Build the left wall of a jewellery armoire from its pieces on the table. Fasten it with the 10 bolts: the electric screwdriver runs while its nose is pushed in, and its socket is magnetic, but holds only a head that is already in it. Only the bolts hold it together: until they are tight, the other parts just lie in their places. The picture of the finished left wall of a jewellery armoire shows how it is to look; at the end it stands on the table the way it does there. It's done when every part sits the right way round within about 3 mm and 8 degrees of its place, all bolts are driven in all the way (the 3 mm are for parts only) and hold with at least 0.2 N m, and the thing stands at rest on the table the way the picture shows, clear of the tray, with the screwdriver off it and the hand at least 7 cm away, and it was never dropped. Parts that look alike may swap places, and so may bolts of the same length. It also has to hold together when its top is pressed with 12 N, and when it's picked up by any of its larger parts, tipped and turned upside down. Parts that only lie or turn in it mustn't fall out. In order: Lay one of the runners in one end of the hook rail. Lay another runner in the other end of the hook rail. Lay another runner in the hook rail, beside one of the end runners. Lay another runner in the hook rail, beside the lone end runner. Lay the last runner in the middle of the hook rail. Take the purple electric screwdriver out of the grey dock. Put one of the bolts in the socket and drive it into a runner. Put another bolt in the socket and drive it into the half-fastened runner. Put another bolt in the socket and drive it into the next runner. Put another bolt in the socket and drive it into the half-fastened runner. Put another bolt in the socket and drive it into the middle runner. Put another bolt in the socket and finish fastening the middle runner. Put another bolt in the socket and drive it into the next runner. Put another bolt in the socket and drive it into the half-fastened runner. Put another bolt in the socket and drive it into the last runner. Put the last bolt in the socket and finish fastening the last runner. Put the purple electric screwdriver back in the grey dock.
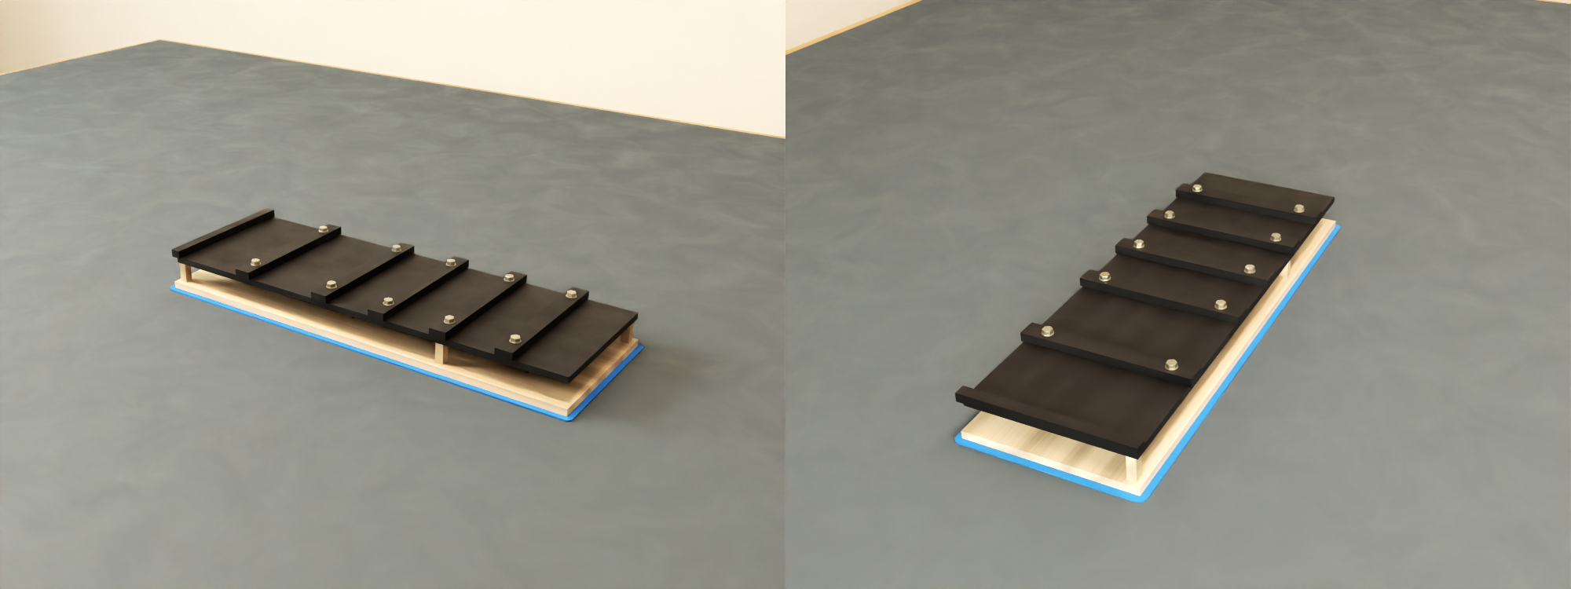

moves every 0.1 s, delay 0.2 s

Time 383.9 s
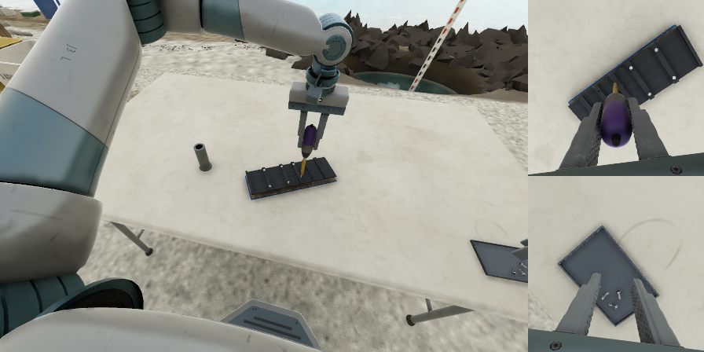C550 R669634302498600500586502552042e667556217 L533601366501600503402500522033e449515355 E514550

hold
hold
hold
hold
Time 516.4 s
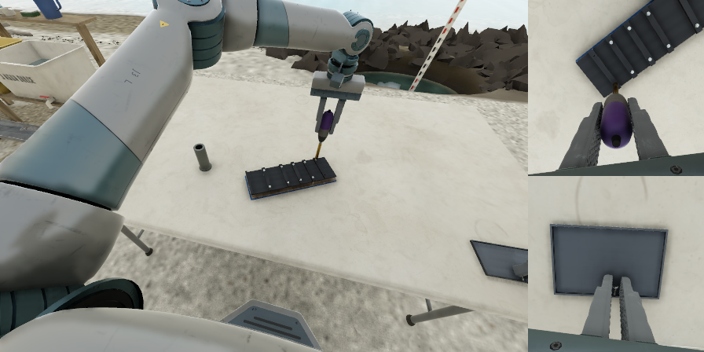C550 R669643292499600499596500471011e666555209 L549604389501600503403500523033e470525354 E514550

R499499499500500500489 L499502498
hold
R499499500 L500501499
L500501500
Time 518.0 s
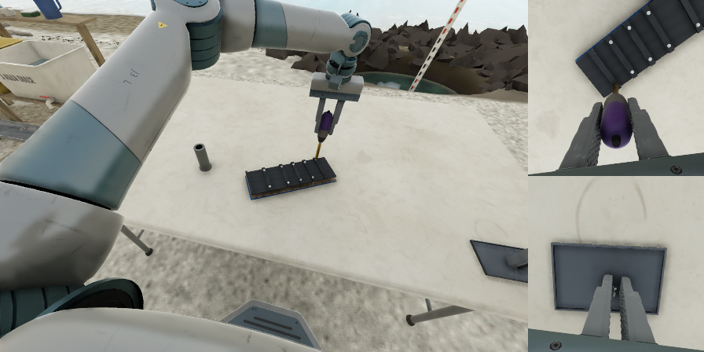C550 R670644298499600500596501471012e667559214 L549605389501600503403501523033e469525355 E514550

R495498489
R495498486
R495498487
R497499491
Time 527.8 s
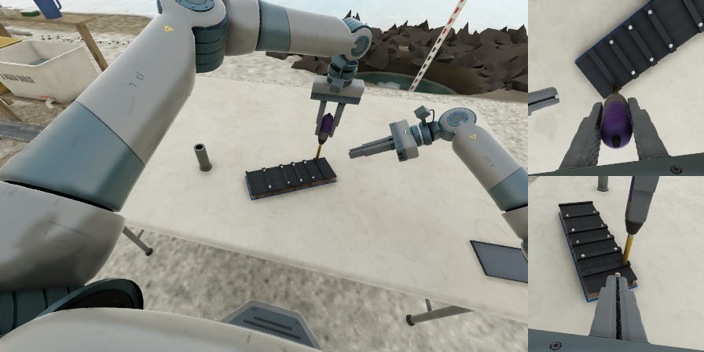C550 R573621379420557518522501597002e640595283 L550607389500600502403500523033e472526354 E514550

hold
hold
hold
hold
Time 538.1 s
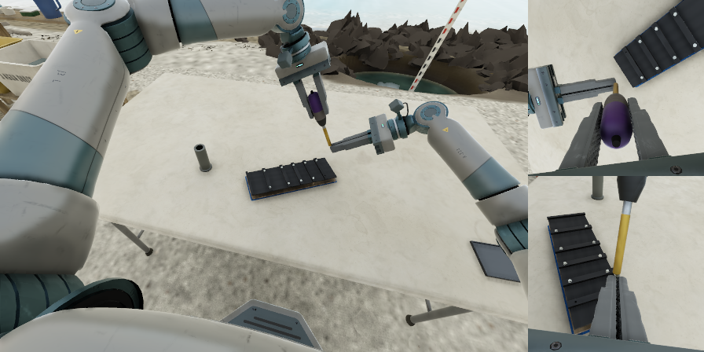C550 R558620385420557518522501597002e633595291 L543588388546589492414546520033e434529358 E514550

R501497498
R500497500
R499498501
R498498501
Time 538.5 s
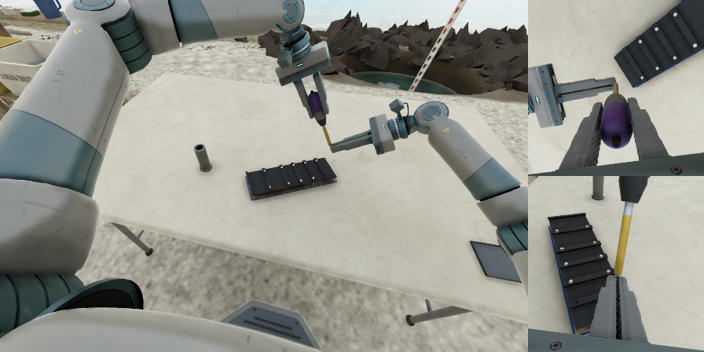C550 R558619384420557518522501597002e634595291 L543588388546588492414547520033e434529358 E514550

R497497499
R496495498
R496493498
R495492499
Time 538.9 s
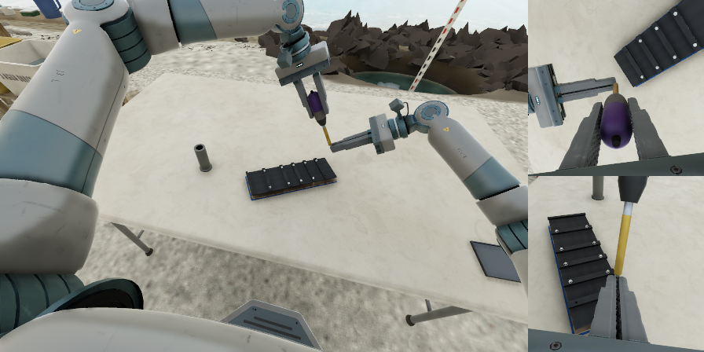C550 R558619384420558518522501598002e634595291 L543588388546588492414547520033e434529358 E514550

R495492500
R495493500
R495494500
hold
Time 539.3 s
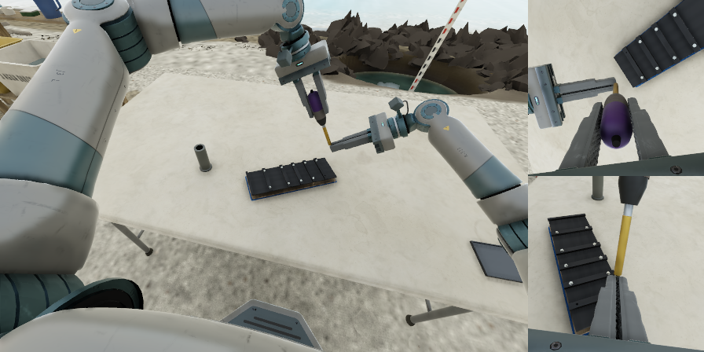C550 R558618384421558518523501597003e634594291 L542588388546588492414547520033e434529358 E514550

R496495499
R498497499
R499499499501499501505 L501502498
R500501499 L501501498
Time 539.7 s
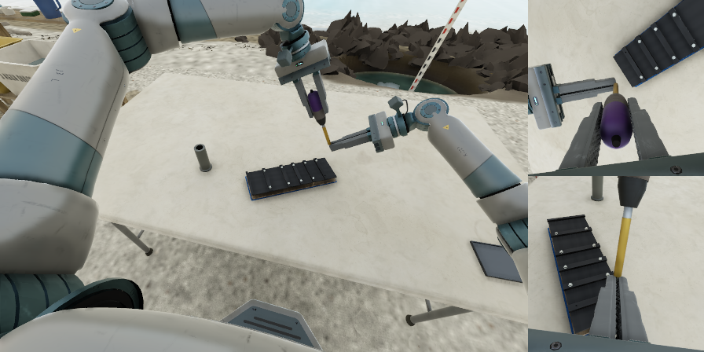C550 R557618384421558518523501597003e634594291 L542588388546589492414546520033e434529358 E514550

R500501498 L501501498
R500500499
hold
R499499499
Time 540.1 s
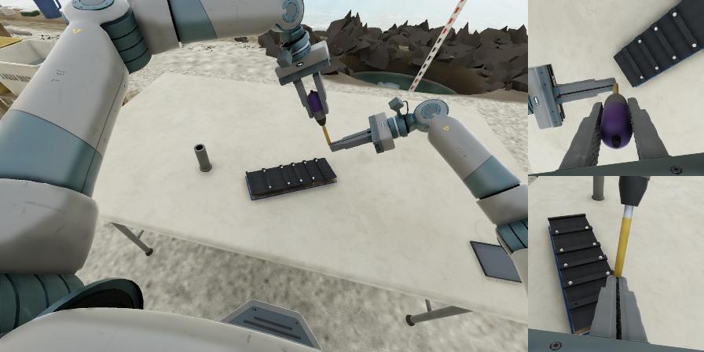C550 R558619384420558518522500598002e634595291 L543588388546589492414546520033e434529358 E514550

hold
hold
hold
hold
hold
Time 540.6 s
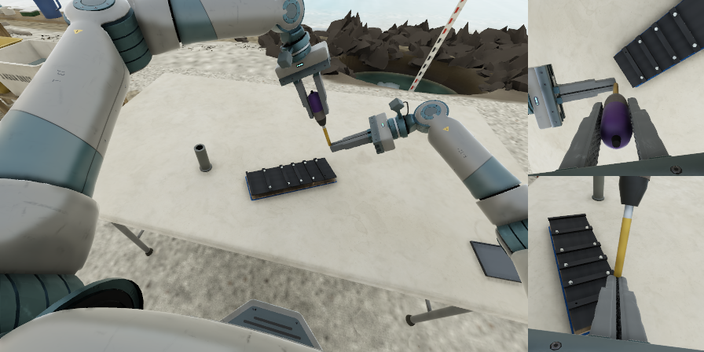C550 R558619384420558518522500598002e634595291 L543588388546589492414546520033e434529358 E514550

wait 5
R499499499500500500515
R499499499500500500509
hold
hold
hold
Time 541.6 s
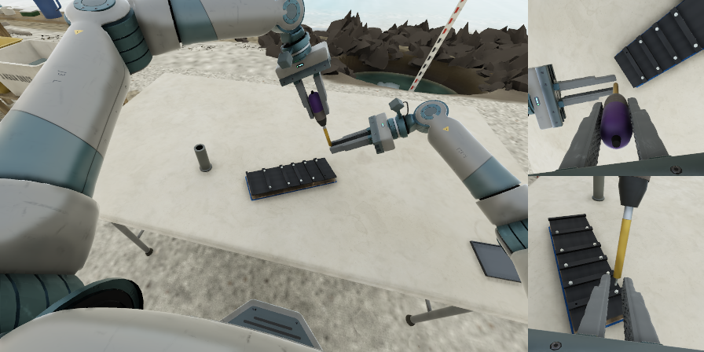C550 R558619384420557518522500598011e634595291 L543588388546588492414547520033e434530358 E514550

L497495499
L494490500
R502497498 L493484498501500502500e501490497
R508494497 L493480495501500505500
R518487494500500498500 L501486488502500509500
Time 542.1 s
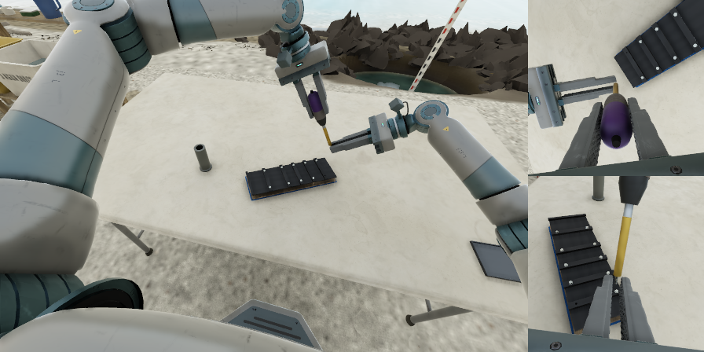C550 R558619384420557518522500598011e633595291 L543588388546588492414547520033e433529358 E514550

R529481490499500496500 L512498482503500514500
R536480486498500491500 L521508476505500518500
R540484483496500486500 L524511474505500519500e561478492
R539489481495500481500 L524512474505500519500
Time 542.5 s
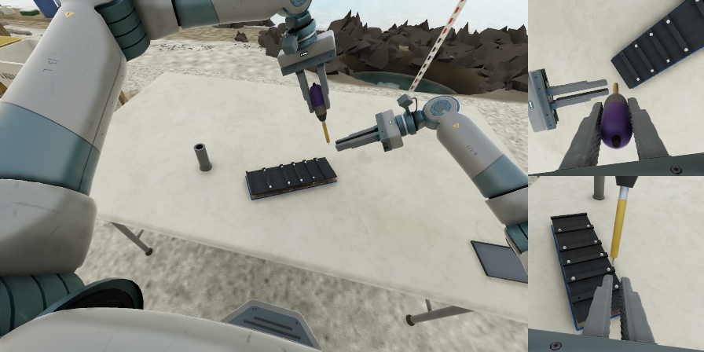C550 R562616383421558518522500598011e637592289 L542582386540591493411541520033e438522356 E514550

R537491481495500479500 L522513474505500519500
R534492482495500478500 L519519476504500517500
R534492484495500478500 L515525481504500514500
R534492484495500478500 L510528488502500509500
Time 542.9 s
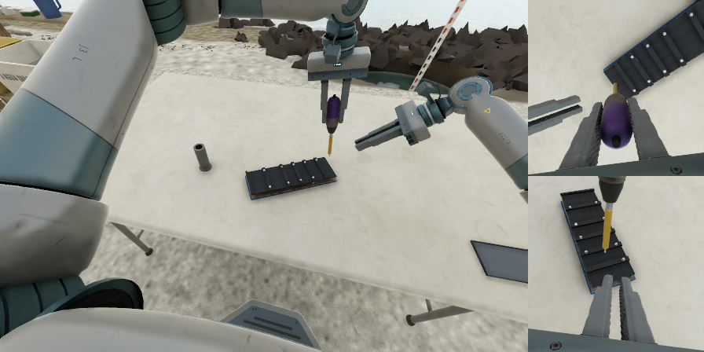C550 R577611377434574515522501598011e642582287 L551588377515599499404515522033e459515353 E514550

R534491484494500478500 L505527494
R534491483494500478500 L501520497e511511501
R534491483495499478500 L499514498501500500500
R536491482495500479500 L499507499
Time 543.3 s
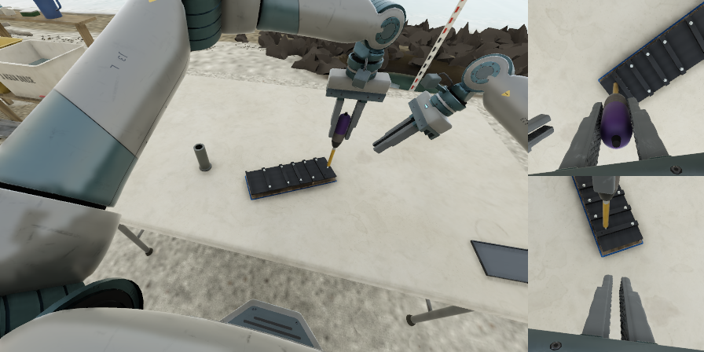C550 R588609373453587511523500597011e645572288 L555596372501600502403501522033e472517351 E514550

R537490482495500479500
R535490484495500480500e501475502 L499499499
R530492486495500482500e502472501
R523493489496500486500e502473500
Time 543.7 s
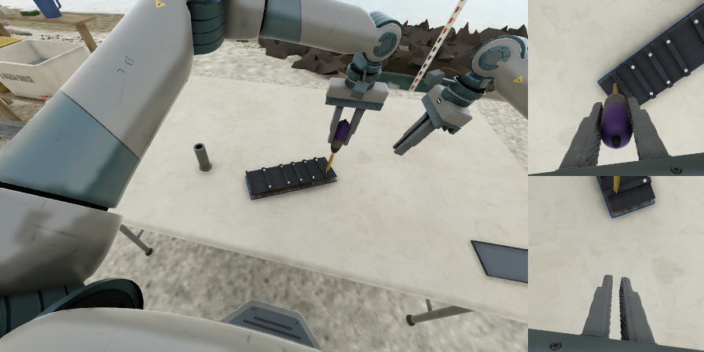C550 R600606367476597505522500597011e647564287 L556601372501600503403500522033e473518351 E514550

R515495491497500490500
R508495495499500494500e499487501
R503497497 Le503503501
Re499497502
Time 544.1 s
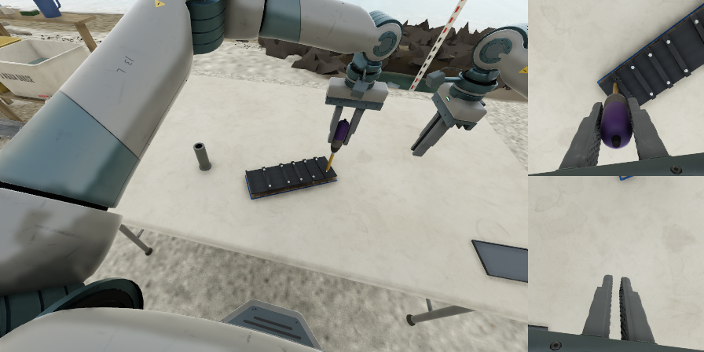C550 R612603362497600500523501597011e648554287 L556601372501600503403500522033e473518351 E514550

hold
hold
hold
hold
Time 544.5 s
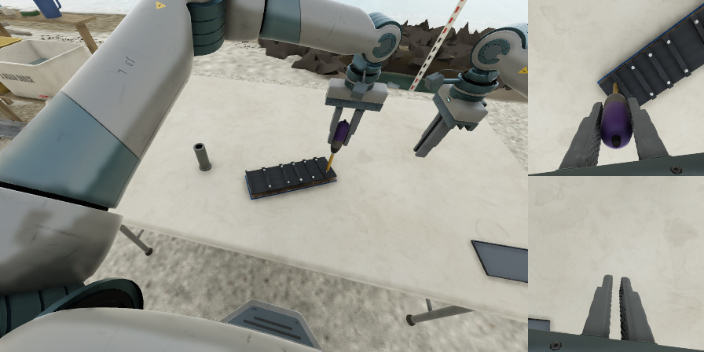C550 R613603362500600499523501597011e648553287 L556601372501600503403500522033e473518351 E514550

hold
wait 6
L497499496
L496500494
L496501494
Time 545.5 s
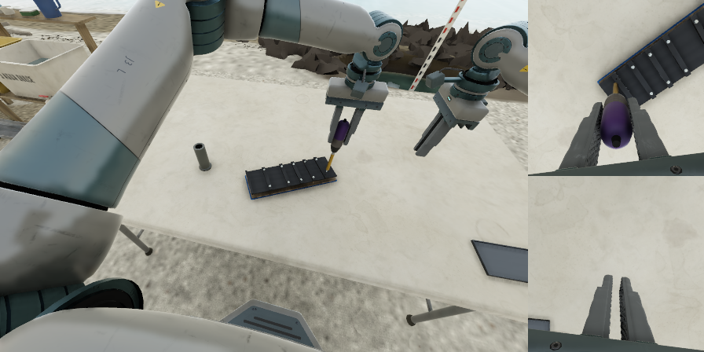C550 R613602362500600499523501597011e648553287 L556601372501600503403500522033e473518351 E514550

L496502495
L497503497499500500500
L498503498
L498502499
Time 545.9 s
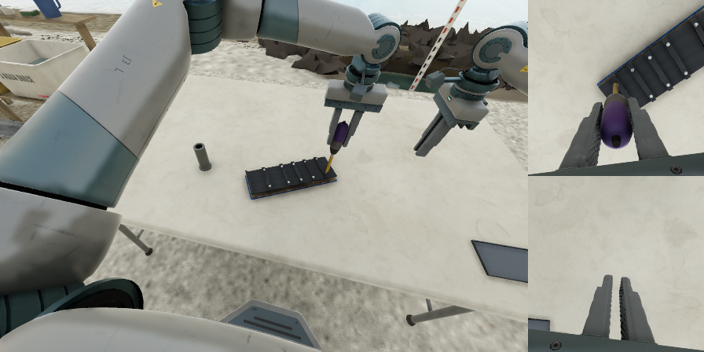C550 R613602362500600499523501597011e648553287 L555602370501600503403500522033e472518351 E514550

L499502499
L499502498
L499502498
L498502498
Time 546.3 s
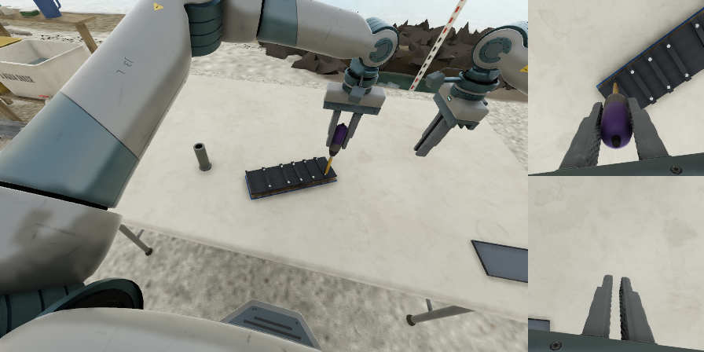C550 R613603362500600499523501597011e648553287 L554603370501600502403500522033e472519352 E514550

L498501498
L499500498
L500500498
L500500499
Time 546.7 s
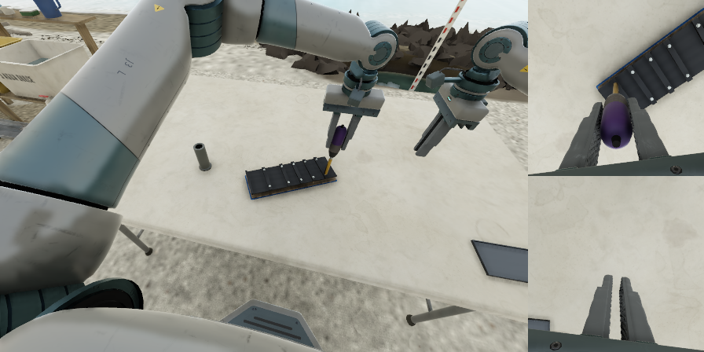C550 R613602362500600499523501597011e648553287 L554604370501600503403500522033e472519352 E514550

L500500500
L499500501
L498500501
L497500500
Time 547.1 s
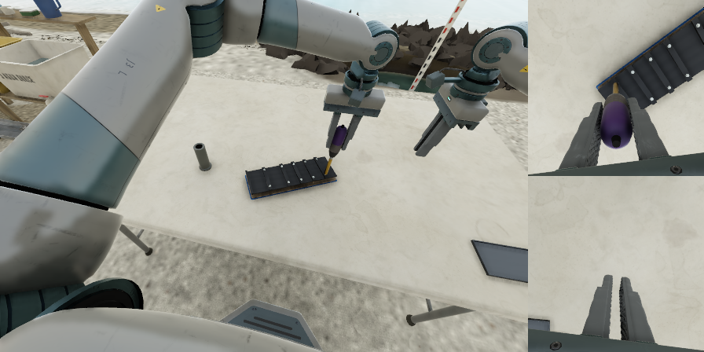C550 R613602362500600499523501597011e648553287 L555604370500600503403500522033e472519352 E514550

L496500499
L496500498
L497500498
L498500497
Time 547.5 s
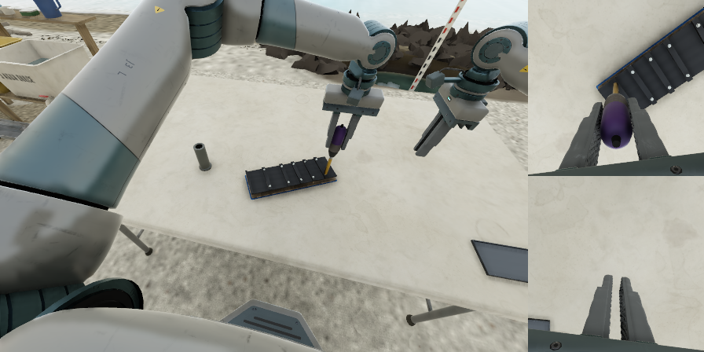C550 R613602362500600499523501597011e648553287 L554604370501600502403501523033e471520352 E514550

hold
L499501499
hold
hold
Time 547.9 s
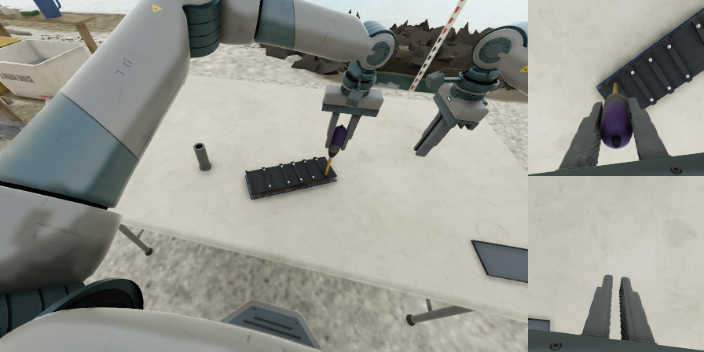C550 R613602362500600499523501597011e648553287 L554604370501600503403501522033e471519352 E514550

hold
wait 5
L499501500
L499503500
L499505500e506503500
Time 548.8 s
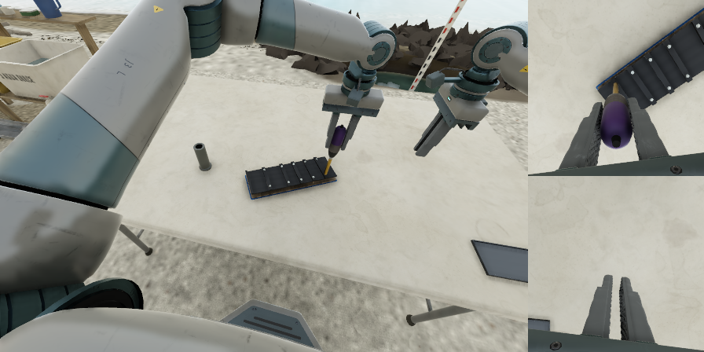C550 R613602362500600499523501597011e648553287 L554604370501600502403500522033e471520352 E514550

L499505500
hold
hold
L498503500
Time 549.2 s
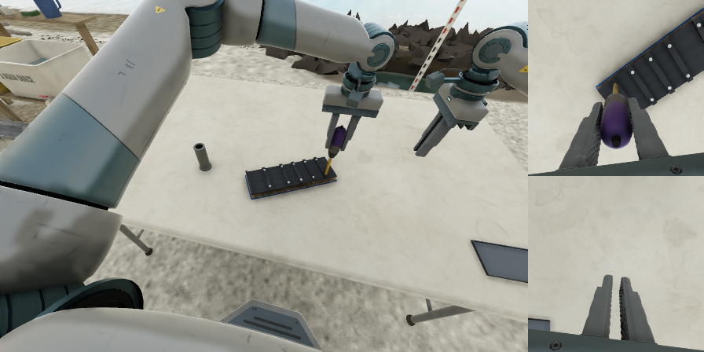C550 R613603362500600500523500597011e648553287 L554605370501600502403500522033e472520352 E514550

hold
L498503500
hold
hold
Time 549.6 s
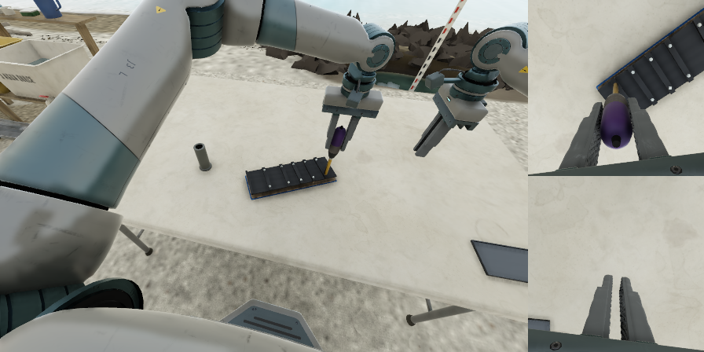C550 R613603362500600500523501597011e648553287 L555605370501600502403501523033e472520352 E514550

L499503499
hold
L498503499
L498503499
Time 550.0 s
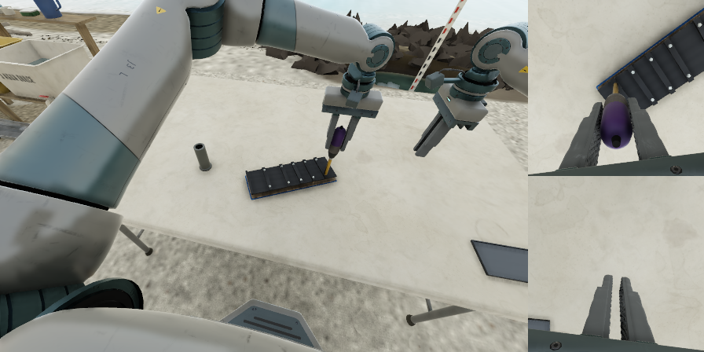C550 R613603362500600500523501597011e648553287 L555606370501600502403501522033e472520352 E514550

L498504499
hold
hold
hold
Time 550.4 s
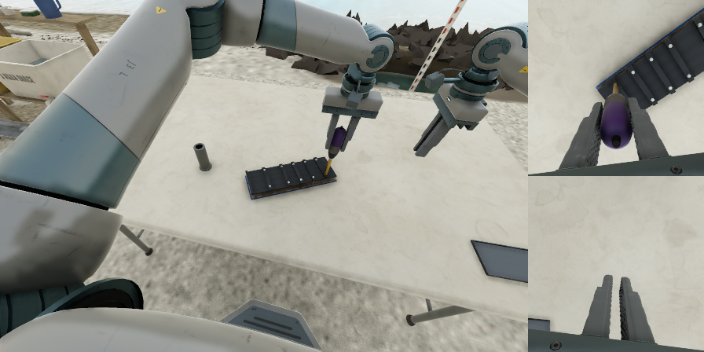C550 R613603362500600500523501597011e648553287 L555606370501600502403501522033e472520352 E514550

hold
hold
L498503500
hold
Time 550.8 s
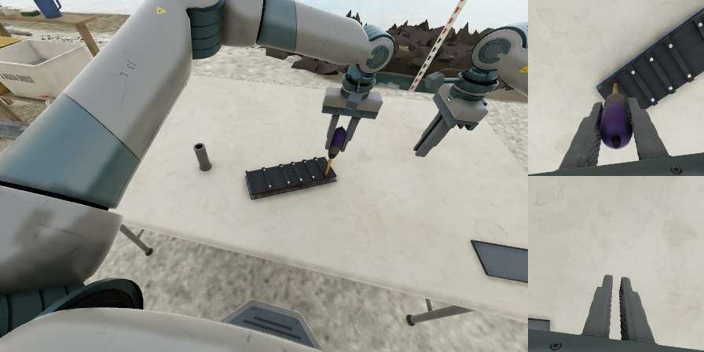C550 R613603362500600500523500597011e648553287 L555606370501600502403500522033e472520352 E514550

L498504500
hold
L498504499
hold
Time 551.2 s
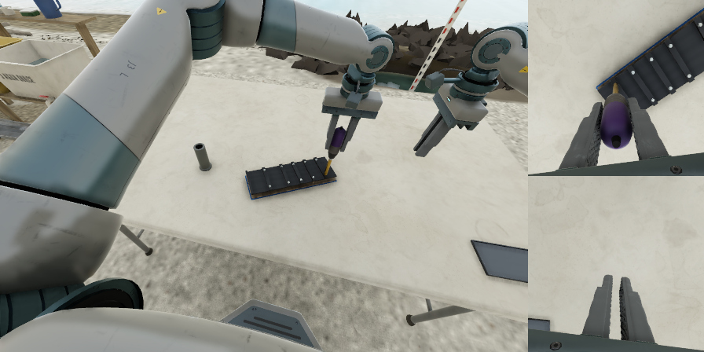C550 R613603362500600500523501597011e648553287 L555606370501600502403501522033e472520352 E514550

hold
hold
hold
hold
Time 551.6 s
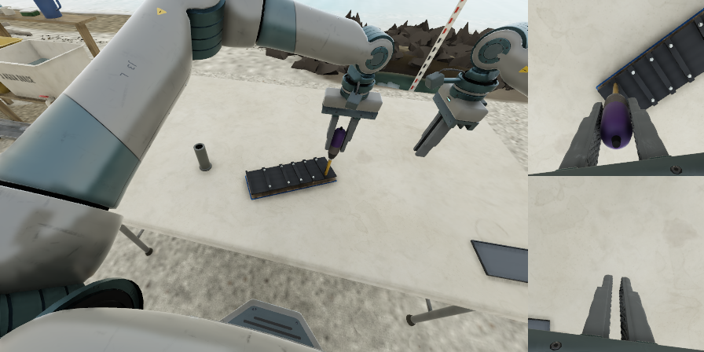C550 R613603362500600500523500597011e648553287 L555606370501600502403501522033e472520352 E514550

L499504499
hold
hold
hold
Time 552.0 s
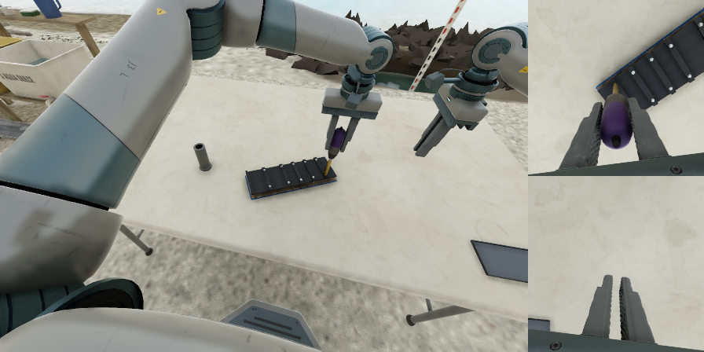C550 R613603362500600500523501597011e648553287 L555606370501600502403501522033e472520352 E514550

hold
hold
hold
hold
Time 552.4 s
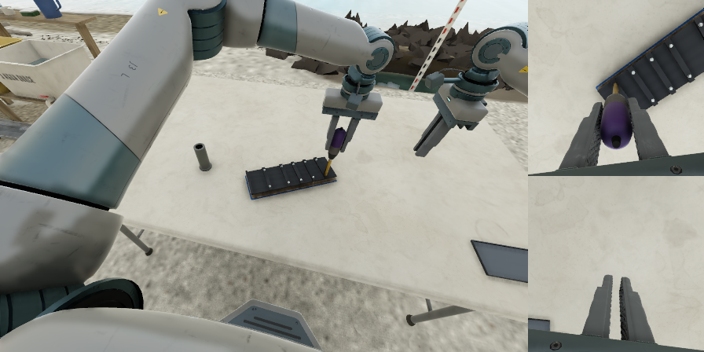C550 R613603362500600500523500597011e648553287 L555607370501600502403500522033e472520352 E514550

hold
hold
hold
hold
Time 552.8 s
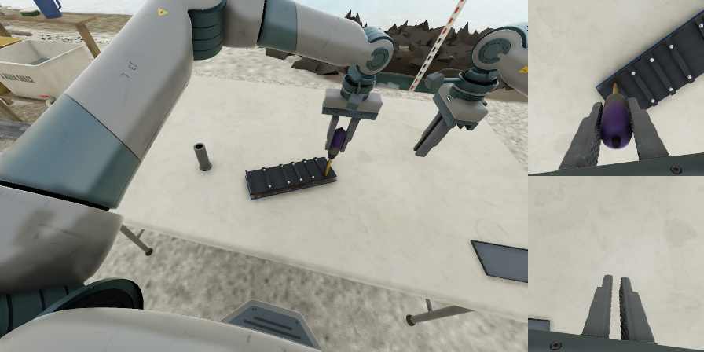C550 R613603362500600500523501597011e648553287 L555607370501600502402500522033e472520352 E514550

hold
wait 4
L497501500500500499500
L495499500499500496500
L490498501498500492500
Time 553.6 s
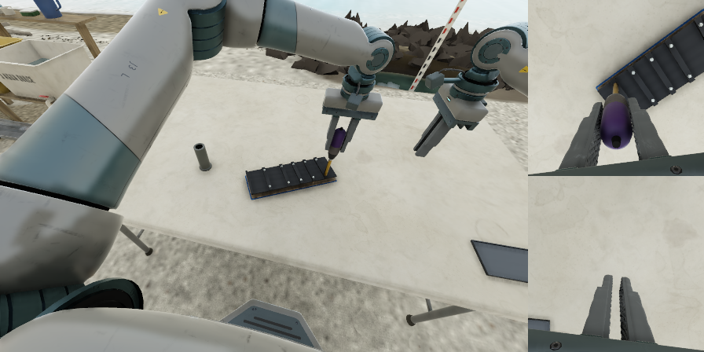C550 R613603362500600500523501597011e648553287 L555607370501600502403500522033e472520352 E514550

L485499503497500487500
L481500504496500483500
L479501505495500481500
L479502505495500480500
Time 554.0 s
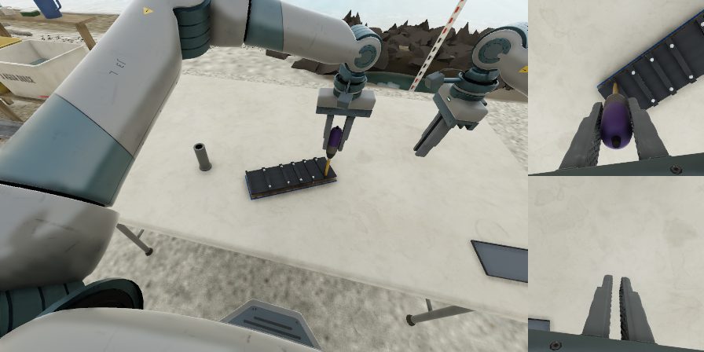C550 R613603362500600499523501597011e648553287 L552606371509600501403508522033e464521354 E514550

L479503505495500481500e440525508
L482499504497500485500
L487492502
L487479502
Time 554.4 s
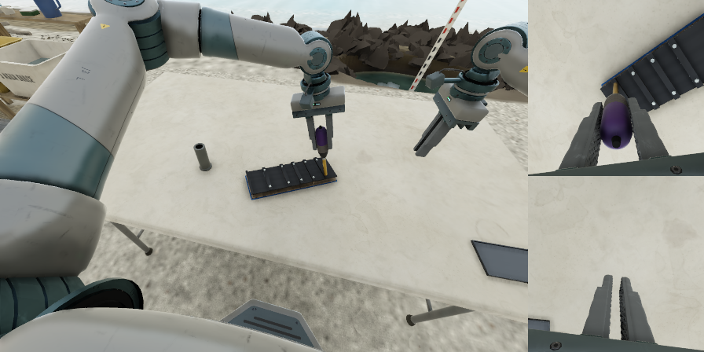C550 R613603362500600499523501597011e649553287 L546607372529596495407529521033e442528358 E514550

L485467501
L478456504
L474448505500502500500e479478491
L468447506501504501500
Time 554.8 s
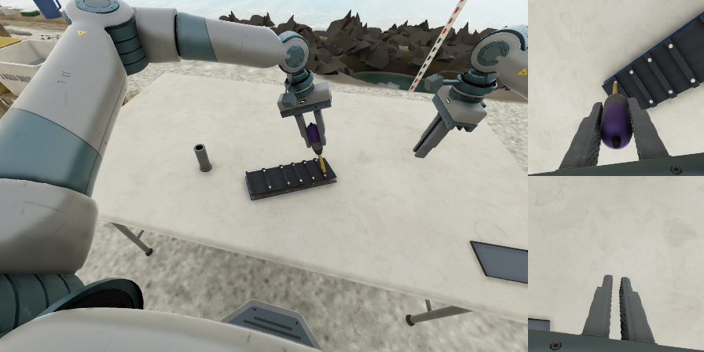C550 R613604362500600499523501597011e648553286 L541603373538592494410539521033e432529357 E514550

L465450504503507501500
L460458503505511502500
L455467503507516503500
L453478504507519504500
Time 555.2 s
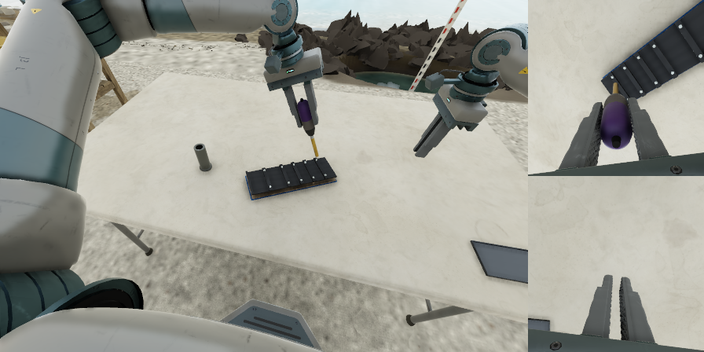C550 R613603362500600499523501597011e649553286 L532588375538592493411538524033e424521354 E514550

L453487504508520504500e473499492
L455493504507520504500
L458496504507520504500
L460497504507520504500
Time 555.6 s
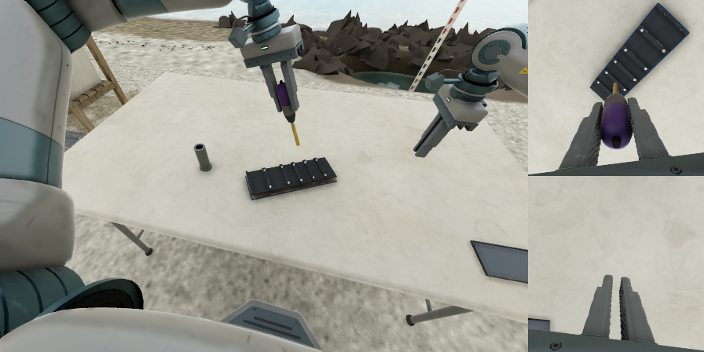C550 R613603362500600500523501597011e649553287 L518577377534594494416533542033e414518351 E514550

L461498504507520504500e481503493
L461499503507520504500
L461499503506520504500
L461499503506520504500
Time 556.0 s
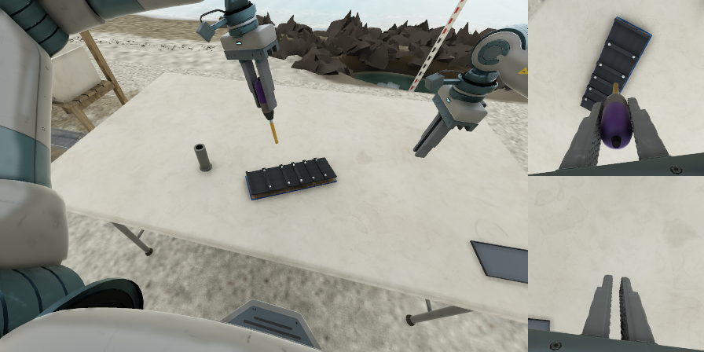C550 R613603362500600499523501597011e649553286 L501576379527596495429523567033e405520348 E514550

L461499505505521505500
L461499506505521505500e484504494
L462498506505521505500
L461498505505520504500
